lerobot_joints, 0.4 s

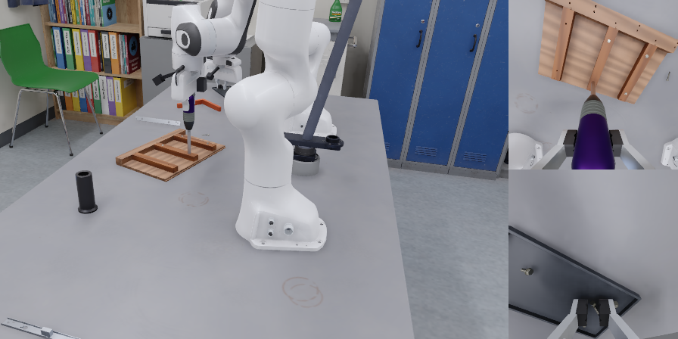R joints -24 35 -17 123 25 24 49, 458 -742 21, 0 0 -100, 94 -35 0, 12. L joints 28 -5 20 148 4 37 44, 357 42 188, -2 0 -100, 0 -100 0, 35. Camera -71 1325 632, 15 -89 -44, -98 -19 5
{"right_j1.pos": -24.4, "right_j2.pos": 35.2, "right_j3.pos": -17.1, "right_j4.pos": 123.5, "right_j5.pos": 24.6, "right_j6.pos": 24.5, "right_j7.pos": 49.2, "right_grip.pos": 15, "left_j1.pos": 27.6, "left_j2.pos": -5.2, "left_j3.pos": 19.6, "left_j4.pos": 148.3, "left_j5.pos": 3.6, "left_j6.pos": 37.3, "left_j7.pos": 44.0, "left_grip.pos": 43}

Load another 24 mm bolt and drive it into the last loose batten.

{"right_j1.pos": -24.5, "right_j2.pos": 32.9, "right_j3.pos": -18.8, "right_j4.pos": 123.5, "right_j5.pos": 23.2, "right_j6.pos": 26.8, "right_j7.pos": 48.9, "right_grip.pos": 19, "left_j1.pos": 27.5, "left_j2.pos": -4.9, "left_j3.pos": 19.6, "left_j4.pos": 148.7, "left_j5.pos": 3.3, "left_j6.pos": 36.4, "left_j7.pos": 44.1, "left_grip.pos": 0}
